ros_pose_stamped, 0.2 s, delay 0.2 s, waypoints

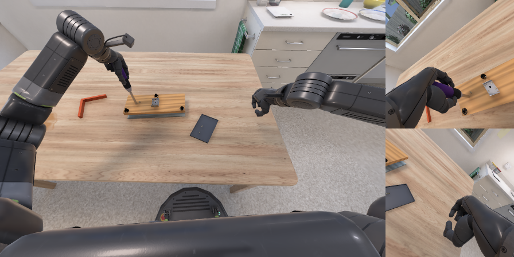R 441 -286 143, 0 0 -100, 100 0 0, 2, tips 18 34 107, 18 60 108, 7 43 74, -10 40 66, -21 39 60. L 592 253 205, -7 3 -100, -99 -13 7, 23, tips 16 -28 124, 24 -64 125, 6 -66 124, -10 -43 56, -22 -42 50. Base. Head -3 53. Camera 108 -5 558, 53 -4 -85, -6 -100 0
right_pose: {position: {x: 0.4411, y: -0.2858, z: 0.1429}, orientation: {x: -0.706, y: -0.709, z: 0.000, w: 0.003}}
right_gripper: {position: 0.0025}
right_thumb: {thumb_x: 0.0176, thumb_y: 0.0341, thumb_z: 0.1066}
right_index: {index_x: 0.0185, index_y: 0.0600, index_z: 0.1078}
right_middle: {middle_x: 0.0066, middle_y: 0.0432, middle_z: 0.0737}
right_ring: {ring_x: -0.0097, ring_y: 0.0400, ring_z: 0.0661}
right_little: {little_x: -0.0212, little_y: 0.0391, little_z: 0.0595}
left_pose: {position: {x: 0.5920, y: 0.2534, z: 0.2054}, orientation: {x: 0.750, y: -0.660, z: -0.035, w: 0.013}}
left_gripper: {position: 0.0227}
left_thumb: {thumb_x: 0.0157, thumb_y: -0.0275, thumb_z: 0.1235}
left_index: {index_x: 0.0239, index_y: -0.0642, index_z: 0.1250}
left_middle: {middle_x: 0.0064, middle_y: -0.0662, middle_z: 0.1244}
left_ring: {ring_x: -0.0102, ring_y: -0.0429, ring_z: 0.0559}
left_little: {little_x: -0.0219, little_y: -0.0419, little_z: 0.0504}
base: {forward: 0.0000, left: 0.0000, turn_left: 0.000}
head: {pan: -0.059, tilt: 0.922}

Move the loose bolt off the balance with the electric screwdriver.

right_pose: {position: {x: 0.4412, y: -0.2863, z: 0.1425}, orientation: {x: -0.706, y: -0.708, z: 0.000, w: 0.003}}
right_gripper: {position: 0.0027}
right_thumb: {thumb_x: 0.0176, thumb_y: 0.0347, thumb_z: 0.1069}
right_index: {index_x: 0.0178, index_y: 0.0606, index_z: 0.1083}
right_middle: {middle_x: 0.0066, middle_y: 0.0433, middle_z: 0.0731}
right_ring: {ring_x: -0.0097, ring_y: 0.0400, ring_z: 0.0662}
right_little: {little_x: -0.0211, little_y: 0.0392, little_z: 0.0600}
left_pose: {position: {x: 0.5835, y: 0.2676, z: 0.2072}, orientation: {x: 0.750, y: -0.660, z: -0.034, w: 0.013}}
left_gripper: {position: 0.0086}
left_thumb: {thumb_x: 0.0160, thumb_y: -0.0485, thumb_z: 0.1165}
left_index: {index_x: 0.0221, index_y: -0.0544, index_z: 0.1220}
left_middle: {middle_x: 0.0061, middle_y: -0.0553, middle_z: 0.1198}
left_ring: {ring_x: -0.0102, ring_y: -0.0428, ring_z: 0.0557}
left_little: {little_x: -0.0215, little_y: -0.0420, little_z: 0.0503}
base: {forward: -0.0004, left: 0.0006, turn_left: 0.000}
